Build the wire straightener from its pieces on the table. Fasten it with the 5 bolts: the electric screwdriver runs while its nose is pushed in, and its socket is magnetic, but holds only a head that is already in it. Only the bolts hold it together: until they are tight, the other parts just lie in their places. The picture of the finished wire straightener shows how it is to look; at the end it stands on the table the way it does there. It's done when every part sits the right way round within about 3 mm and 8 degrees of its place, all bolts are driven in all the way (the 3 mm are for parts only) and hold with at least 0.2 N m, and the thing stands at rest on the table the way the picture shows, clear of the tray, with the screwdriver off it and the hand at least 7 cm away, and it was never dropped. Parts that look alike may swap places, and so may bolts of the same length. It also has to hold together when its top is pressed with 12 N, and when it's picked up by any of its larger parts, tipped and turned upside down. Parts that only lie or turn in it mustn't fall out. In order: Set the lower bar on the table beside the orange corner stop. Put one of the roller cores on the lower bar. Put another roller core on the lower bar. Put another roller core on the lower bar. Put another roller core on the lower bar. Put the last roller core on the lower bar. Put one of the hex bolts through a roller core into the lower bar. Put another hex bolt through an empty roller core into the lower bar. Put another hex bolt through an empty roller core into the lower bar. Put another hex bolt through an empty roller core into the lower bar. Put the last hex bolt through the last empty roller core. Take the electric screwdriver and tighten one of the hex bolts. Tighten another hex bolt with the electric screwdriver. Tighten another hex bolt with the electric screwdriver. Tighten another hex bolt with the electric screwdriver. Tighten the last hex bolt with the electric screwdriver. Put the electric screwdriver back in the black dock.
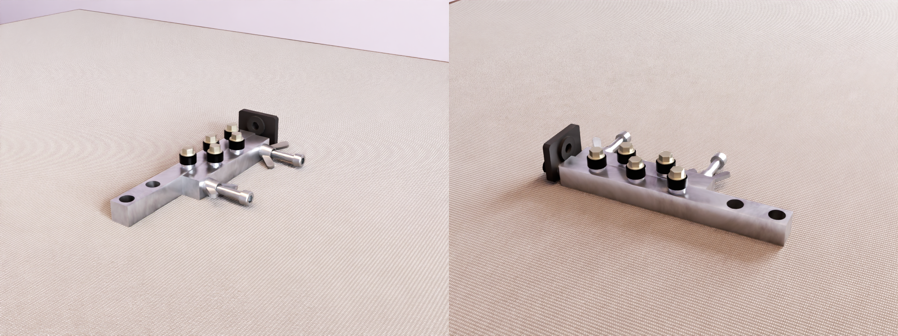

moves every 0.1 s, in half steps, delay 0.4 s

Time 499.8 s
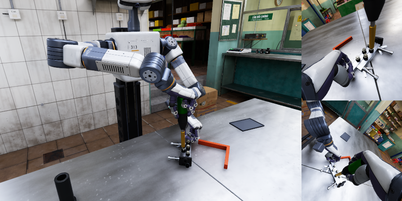C520 R528569402507600507593491536029t516526624i524569625m507570625r490543556l478541551e426513407 L541615425484596478424502565000t518456601i520449604m507455562r490457556l478459551e571586524

hold
hold
hold
hold
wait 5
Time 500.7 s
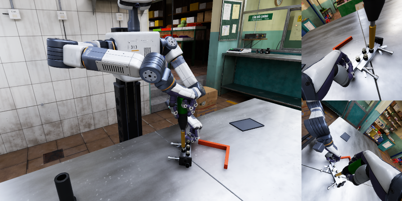C520 R528569402507600507593491536029t516526624i524569625m506570625r490543556l478541551e426513407 L541615425484596478424502565000t518456601i520449604m507455562r490457556l478459551e571586524

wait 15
R509498495500500504500
R517496493502500508500
R519498494502500508500
R513500495502500508500
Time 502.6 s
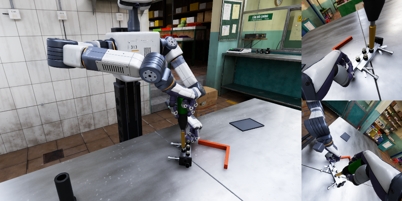C520 R528569402507600507593491536029t516526624i524569625m506570625r490543556l478541551e426513407 L541615425484596478424502565000t518456601i520449604m507455562r490457556l478459551e571586524

R508502493
Rt503523492
hold
Rm500488496
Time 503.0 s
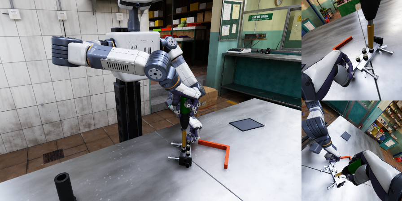C520 R531569402502600508593496536029t516526624i524570625m506570625r490543556l478541551e431511407 L541615425484596478424502565000t518456601i520449604m507455562r490457556l478459551e571586524

hold
Ri498487497
hold
hold
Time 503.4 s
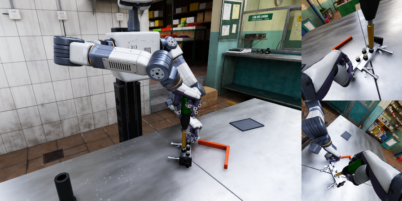C520 R531569401501600508593496536029t516526624i524570625m506570625r490543556l478541551e432511407 L541615425484596478424502565000t518456601i520449604m507455562r490457556l478459551e571586524

Rt501523493
hold
hold
hold
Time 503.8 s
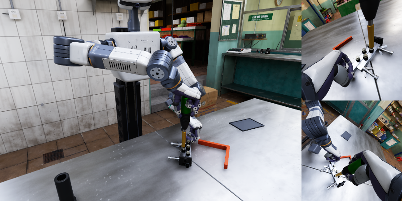C520 R531569401501600508593496536029t517526624i523570625m507570625r490543556l478541551e432511407 L541615425484596478424502565000t518456601i520449604m507455562r490457556l478459551e571586524

Rt502524492i498488497
hold
R503502496
R505504497
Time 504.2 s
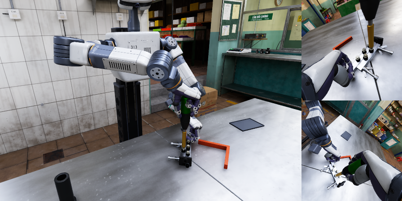C520 R531569401501600508593496536029t516526624i523569625m507570625r490543556l478541551e432511407 L541615425484596478424502565000t518456601i520449604m507455562r490457556l478459551e571586524

R505506497
R504506495
R502506495
R500506496
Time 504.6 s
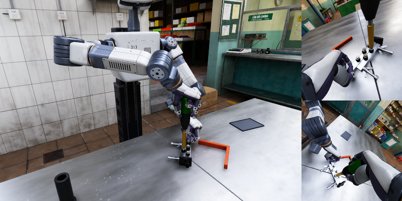C520 R531569401501600508593496536029t516526624i523569625m507570625r490543556l478541551e432511407 L541615425484596478424502565000t518456601i520449604m507455562r490457556l478459551e571586524

R501506497
R503506501498500501500
R502506504496500500500
R502506504496500500500
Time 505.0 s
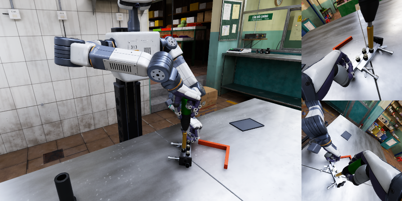C520 R531570401501600508593496536029t516526624i523569625m507570625r490543556l478541551e432512407 L541615425484596478424502565000t518456601i520449604m507455562r490457556l478459551e571586524

R502506504496500500500
R502506504496500502500
R504504503496500502500
R504504503496500500500
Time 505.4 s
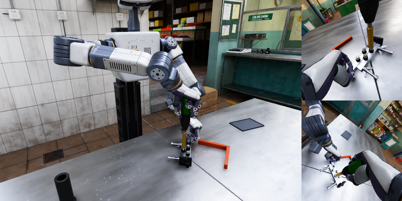C520 R531570403501600505593497536029t516526624i523569625m507570625r490543556l478541551e431511407 L541615425484596478424502565000t518456601i520449604m507455562r490457556l478459551e571586524

hold
hold
hold
hold
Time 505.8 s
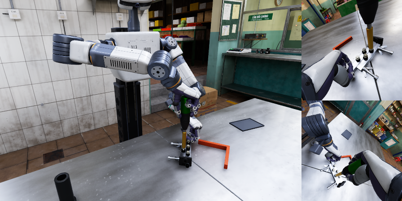C520 R531570404501600502593498536029t516526624i523569625m507570625r490543556l478541551e431510407 L541615425484596478424502565000t518456601i520449604m507455562r490457556l478459551e571586524

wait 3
Re497518499
hold
R503504496
Ri499488497
hold
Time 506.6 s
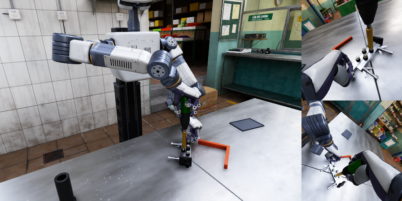C520 R531570404501600501593498536029t516526624i523569625m507570625r490543556l478541551e431511407 L541615425484596478424502565000t518456601i520449604m507455562r490457556l478459551e571587524

hold
hold
hold
hold
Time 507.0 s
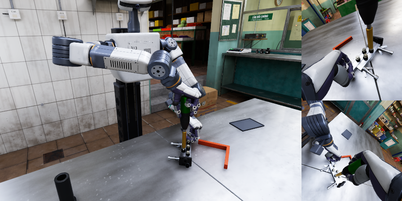C520 R531570404501600501593499536029t516526624i523569625m507570625r490543556l478541551e430512407 L541615425484596478424502565000t518456601i520449604m507455562r490457556l478459551e571588524

hold
hold
hold
hold
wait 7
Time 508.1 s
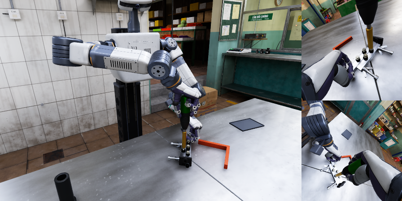C520 R531570404501600501593498536029t516526624i523569625m507570625r490543556l478541551e430512407 L541615425484596478424502565000t518456601i520449604m507455562r490457556l478459551e571588524

hold
hold
hold
hold
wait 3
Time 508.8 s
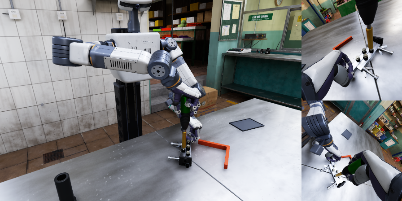C520 R531570404501600501593498536029t516526624i523569625m507570625r490543556l478541551e430512407 L541615425484596478424502565000t518456601i520449604m507455562r490457556l478459551e571588524

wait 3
Rt503529489i498485495m499486494
R503508496t504532488i498484495m499484494
R503510496t504535486i498481494m499481492
Rm499482493
R502510495
Rm500482493
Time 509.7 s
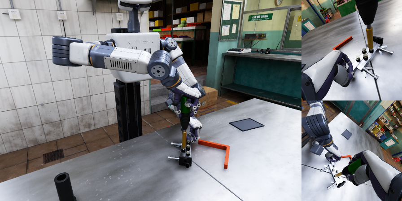C520 R531570404501600501593498536028t516526624i523569625m506570624r490543556l478541551e430512407 L541615425484596478424502565000t518456601i520449604m507455562r490457556l478459551e571588524

R502510495
R503510496
R503510496
R501506497
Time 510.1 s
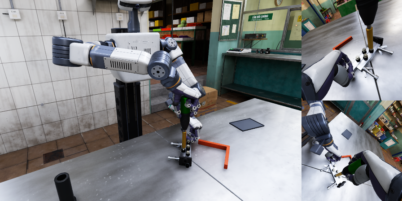C520 R531570404501600501593498536028t516526624i524569625m506569624r490543556l478541551e430512407 L541615425484596478424502565000t518456601i520449604m507455562r490457556l478459551e571588524

R501508497
R503510496
R503510496
hold
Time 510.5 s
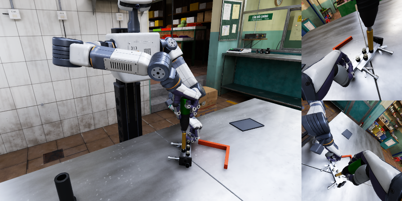C520 R531571404501600501593499536028t516526624i524568625m507569624r490543556l478541551e430512407 L541615425484596478424502565000t518456601i520449604m507455562r490457556l478459551e571588524

R501510497
hold
R503512496
hold
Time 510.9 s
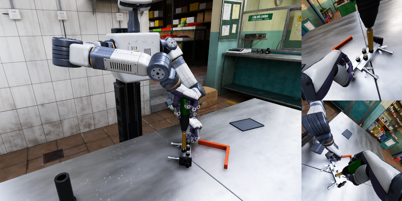C520 R531572405501600501593498536028t516526624i524568625m507569624r490543556l478541551e430512407 L541615425484596478424502565000t518456601i520449604m507455562r490457556l478459551e571588524

hold
hold
R502512495
hold
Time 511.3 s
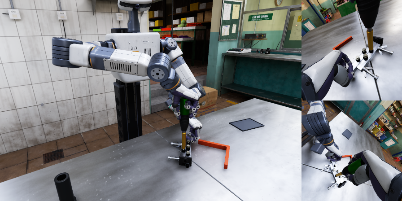C520 R531572405501600501593498536028t516526624i524568625m507569624r490543556l478541551e430512407 L541615425484596478424502565000t518456601i520449604m507455562r490457556l478459551e571588524

hold
hold
hold
Re496528497
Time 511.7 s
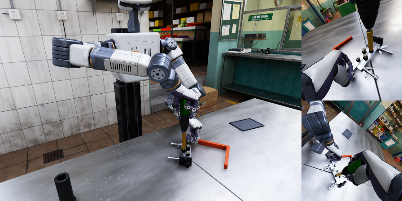C520 R531572404501600501593498536028t516526624i524568625m507569624r490543556l478541551e430513407 L541615425484596478424502565000t518456601i520449604m507455562r490457556l478459551e571588524

hold
R500512496
hold
R503512496 L500536504
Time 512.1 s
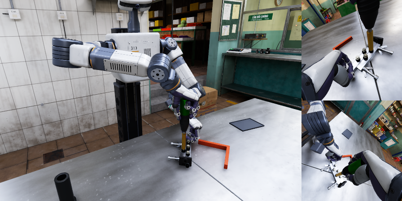C520 R531572405501600501593499536028t516526624i524568625m507569624r490543556l478541551e430515407 L541615425484596478424502565000t518456601i520449604m507455562r490457556l478459551e571587524

hold
R503512496
hold
R503512496
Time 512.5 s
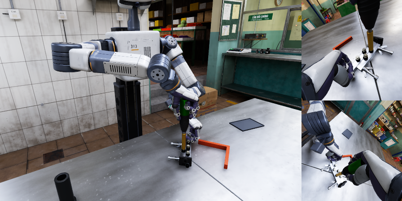C520 R531573404501600501593498536028t516526624i524568625m507569624r490543556l478541551e430516407 L541615425484596478424502565000t518456601i520449604m507455562r490457556l478459551e571586524

hold
R503512496
hold
R502512495
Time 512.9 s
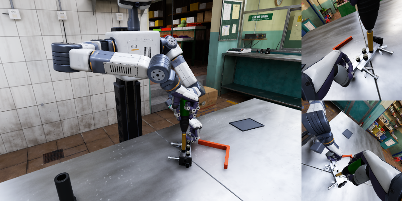C520 R531573405501600501593498536028t516526624i524568625m507569624r490543556l478541551e430516407 L541615425484596478424502565000t518456601i520449604m507455562r490457556l478459551e571586524

hold
R501512497
R501512497
R502512495t511535486
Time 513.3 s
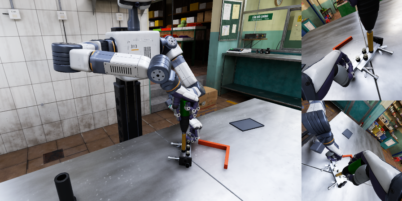C520 R531573404501600501593498536028t516526624i524568625m507569624r490543556l478541551e430516407 L541615425484596478424502565000t518456601i520449604m507455562r490457556l478459551e571586524

Rt514535486i496484495
Rt510534486i497482494m499480492
Ri497481494
Rt506534486m499481493
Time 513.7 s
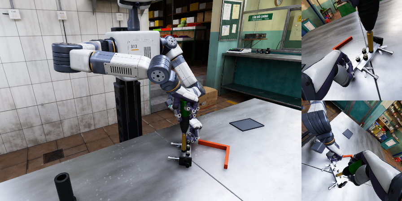C520 R531573405501600502593498536024t513529623i524566625m507569624r490544556l479541551e430517407 L541615425484596478424502565000t518456601i520449604m507455562r490457556l479459551e571586524

hold
Rt504534486m499482493e500526500
R503508496t504531488i497483495m499484494 Le495506507
R503504496t503528490i497485495m500486494e503508501
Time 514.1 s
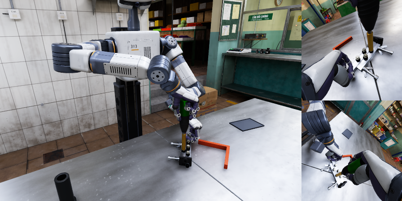C520 R531573404502600501593498536024t517528624i524567625m507568625r490544556l479541551e430517407 L541615425484596478424502565000t518455601i520449604m507455562r490457556l479459551e571586524

R503502496t501513497i499493499m500493498 Le494496510
Rt500499500i501500500m501500500e502504499 L500534504
Rt500498500i501502500m500503500 Le496514505
Rt501496500i500504500m500505500 L500536504
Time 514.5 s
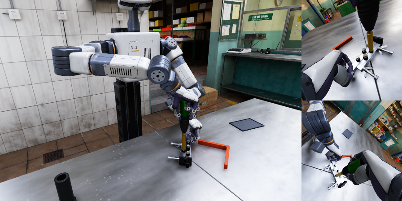C520 R531573404502600501593498536024t517528624i523567625m506567625r490544556l479541551e429519407 L541615425484596478424502565000t518456601i520449604m507455562r490457556l479459551e570585524

Rt501489500i499511500m500511500r500498503l500499503
Rt499489500i499510500r500497506l500499504 L500534504
Rt498494500i500505500m500504500r500497507l500499505
Rr500499506l500499505
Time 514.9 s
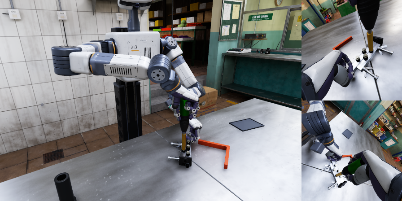C520 R531573404501600501593498536031t517525624i524570625m506570625r490544556l479541551e429518407 L541615425484596478424502565000t518456601i520449604m507455562r490457556l479459551e570586524

R504502495502500504500t499501500i500498500r500500504l500499504
R505500497506500506500i500499500r500500503
R508500498506500506500
R505500497t500501500i500499500m500499500
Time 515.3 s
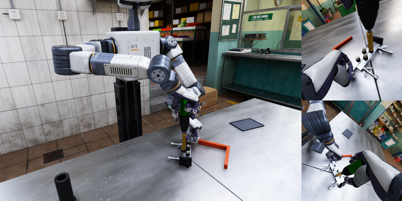C520 R531573405501600501593498536048t516515624i524578626m506578625r490540563l479540557e430518407 L541615425484596478424502565000t518456601i520449604m507455562r490457556l479459551e570586524

R503504496t500504500i500498500
R503508496t500508499i499495499m500496499r500500498l500500498
Rt501514498i499493499m500494499r500500497
Rt501521495i499489498m500489497r500500497l501500497
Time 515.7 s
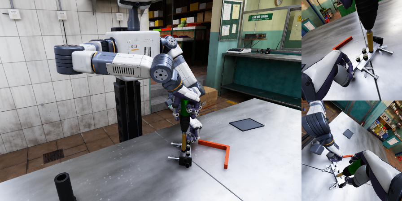C520 R532573405498600504593501536046t515516624i524577626m506578625r490540566l479539559e432518407 L541615425484596478424502565000t518456601i520449604m507455562r490457556l479459551e570586524

Rt502523494i499488498m500489497r500500497
Rr500500497l501501498
Rt502522493i499488497m500488497r500500497l500500498
Ri499487497m499487497r500500497l500500498
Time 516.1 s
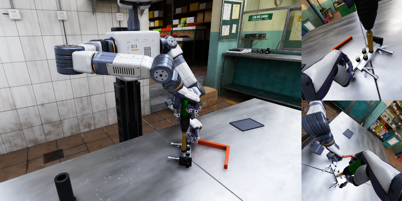C520 R531573405498600504593501536031t516526623i523571625m506572624r490540563l479539557e432518407 L541615425484596478424502565000t518456601i520449604m507455562r490457556l479459551e570586524

Rt502523493l500500498
Rr500501497l500501498
Rm500488496l500501498
hold
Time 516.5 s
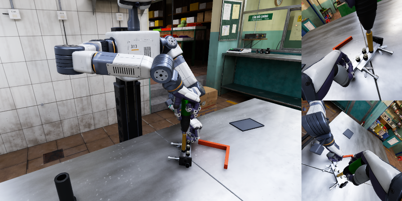C520 R532573405498600504593501536029t516527623i524570625m506571624r490540560l479540554e432518407 L541615425484596478424502565000t518456601i520449604m507455562r490457556l479459551e570586524

Rr500501499l500501499
hold
R502500495r499501499
R502490495r499501499
R508482493504500498500
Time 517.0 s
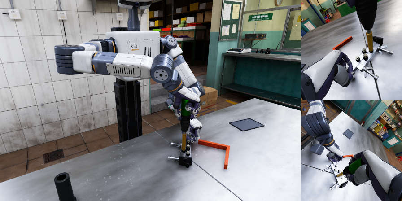C520 R532573405498600504593501536029t516526624i524569625m506571625r490542557l479541551e432518407 L541615425484596478424502565000t518456601i520449604m507455562r490457556l479459551e570586524

R517478489509500495500t502524492
R525484486511500496500r500501500
R528494489511500496500
R525500491510502497500
hold
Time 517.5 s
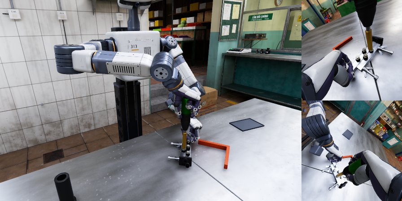C520 R533570404499600507593498536029t516526624i524569625m506571625r490542556l479542551e433518407 L541615425484596478424502565000t518456601i520449604m507455562r490457556l479459551e570586524

R506502494
hold
hold
hold
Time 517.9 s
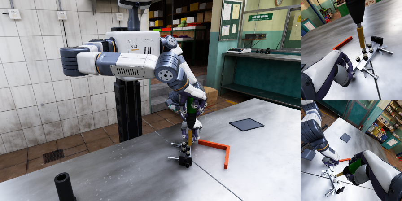C520 R537569403501599513593494535029t516526624i524569625m506571625r490543556l479542551e437520407 L541615425484596478424502565000t518456601i520449604m507455562r490457556l479459551e570586524

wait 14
Ri498488497
hold
hold
hold
hold
hold
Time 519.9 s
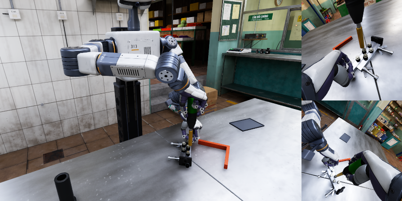C520 R537569403501599513594494535029t516526624i523569625m506571625r490543556l479542551e437520407 L541615425484596478424502565000t518456601i520449604m507455562r490457556l479459551e570586524

hold
hold
hold
hold
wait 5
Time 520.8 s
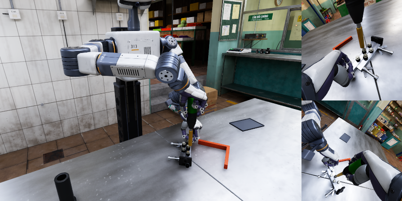C520 R537569403501599513594494535029t516526624i523569625m506571625r490543556l479542551e437520407 L541615425484596478424502565000t518456601i520449604m507455562r490457556l479459551e570586524

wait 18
Rt501524492
hold
hold
Rt502524492
hold
hold
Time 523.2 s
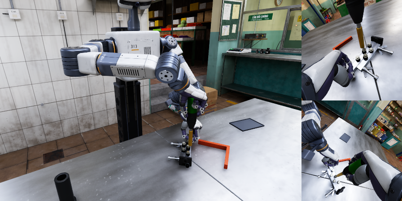C520 R537569403501599513594494535029t515526624i523569625m506571625r490543556l479542551e437520407 L541615425484596478424502565000t518456601i520449604m507455562r490457556l479459551e570586524

hold
hold
hold
hold
hold
